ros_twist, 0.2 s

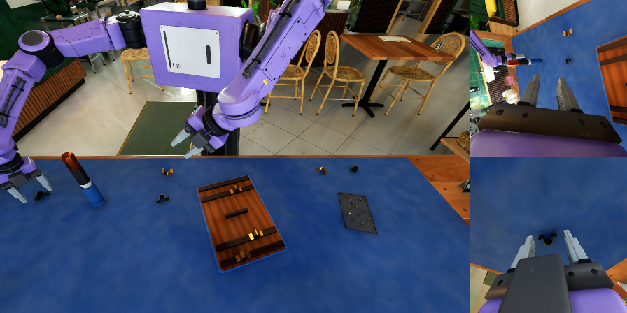R 558 -420 40, 0 0 -100, 86 -51 0, 60. L 440 98 269, 0 -71 -71, 0 71 -71, 36. Base. Camera 825 336 634, -72 -18 -68, -26 96 2

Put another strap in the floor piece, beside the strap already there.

right_twist: {linear: {x: -0.007, y: 0.002, z: -0.059}, angular: {x: 0.00, y: 0.00, z: 0.14}}
right_gripper: {position: 0.060}
left_twist: {linear: {x: 0.000, y: 0.000, z: 0.000}, angular: {x: 0.00, y: 0.00, z: 0.00}}
left_gripper: {position: 0.036}
cmd_vel: {linear: {x: 0.000, y: 0.000}, angular: {z: 0.00}}
